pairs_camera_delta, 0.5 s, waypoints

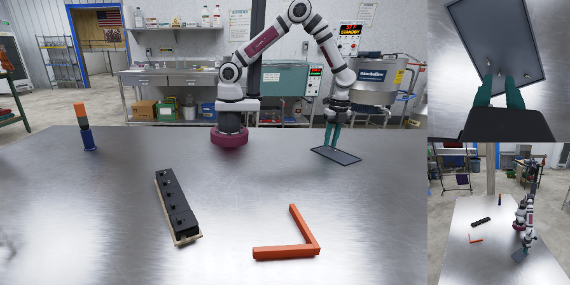R 461 3 849, 0 92 40, -100 0 2, 18. Camera 1137, -1 -92 -40

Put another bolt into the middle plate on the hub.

position x=-1 y=+14 z=+7 rotation rx=+0.0 ry=+0.5 rz=+0.2 grip=-5
